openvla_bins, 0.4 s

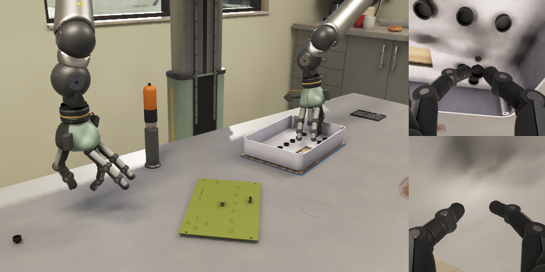R -267 103 927, 0 93 36, 99 4 -11, 29, tips 0 -24 145, 23 103 129, 0 23 147, -23 102 129. L 367 -17 1370, 17 96 23, 57 -29 77, 13, tips 0 17 145, 23 -90 138, 0 -14 147, -23 -91 139. Base. Camera 514, 1 -94 -35

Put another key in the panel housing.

128 128 128 128 128 128 60 128 128 128 128 128 128 128 128 128 128 128 128 127 139 132 128 128 128 0 128 129 128 128 128 128 128 127 128 128 128 128 128 128 128
